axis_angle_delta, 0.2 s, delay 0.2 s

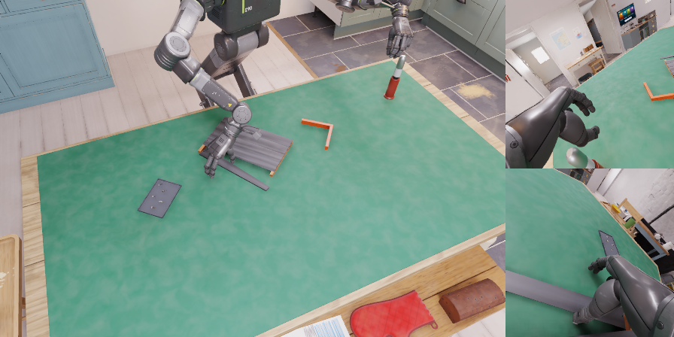R 464 -459 778, 1 -7 -100, 10 -99 7, 91, tips 15 -6 125, 23 99 125, 7 99 125, -10 40 66, -21 39 59. L 545 321 1002, 15 -33 -93, -83 47 -30, 28, tips 15 -26 124, 23 -68 125, 6 -68 125, -10 -40 66, -21 -39 60. Base. Camera 1240 -917 1826, -51 40 -76, 61 79 1

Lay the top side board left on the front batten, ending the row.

right position: -0.4 -2.6 -0.3; rotation: -0.12 0.87 -0.49 0.2; gripper: 9.0; thumb: -0.1 0.1 0.0; index: 0.0 0.0 0.0; middle: 0.0 0.0 0.0; ring: 0.0 0.0 0.0; little: 0.0 0.0 0.0
left position: 0.0 0.0 0.0; thumb: 0.0 0.0 0.0; index: 0.0 0.0 0.0; middle: 0.0 0.1 0.0; ring: 0.0 0.0 0.0; little: 0.0 0.0 -0.1
base: 0.0 0.0 0.0
